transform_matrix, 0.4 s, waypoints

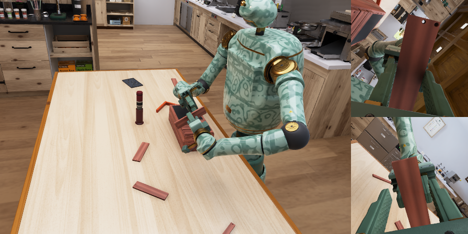R 388 120 1002, 0 100 0, 50 0 87, 53. L 417 166 986, 0 -100 -1, 50 0 87, 37. Base. Camera 785 1093 1575, -26 -82 -51, -96 26 7
right matrix: -0.867 0.498 0.002 0.388 0.002 0.000 1.000 0.120 0.498 0.867 -0.001 1.002; gripper: 0.053
left matrix: 0.866 0.500 0.003 0.417 0.005 -0.003 -1.000 0.166 -0.500 0.866 -0.005 0.986; gripper: 0.037
base: 0.000 0.000 0.000

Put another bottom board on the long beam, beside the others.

right matrix: -0.866 0.499 0.001 0.387 0.003 0.003 1.000 0.144 0.499 0.866 -0.004 1.004; gripper: 0.048
left gripper: 0.034
